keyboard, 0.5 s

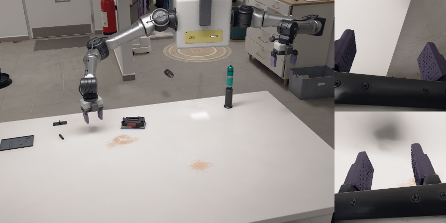R -375 881 1629, 1 100 0, 86 -1 52, 58. L 559 672 1785, 0 100 0, 97 0 24, 94. Base. Camera 948, -1 46 89, 100 2 0

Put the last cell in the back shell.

R> a55 f1 s5 e41
